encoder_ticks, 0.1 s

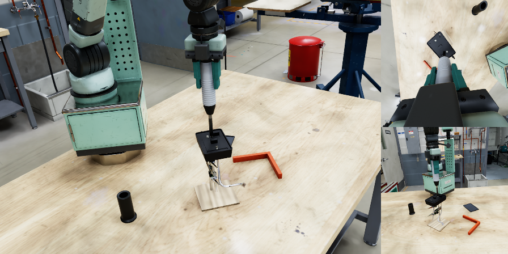R joints -42 23 12 94 -5 64 75, 306 342 368, 0 0 -100, -34 -94 0, 35. Camera 1174 269 727, -87 2 -49, 7 99 -9
1575,2310,2183,3117,1990,2774,2900,35

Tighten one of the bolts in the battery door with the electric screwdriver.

1573,2310,2183,3115,1988,2775,2902,0
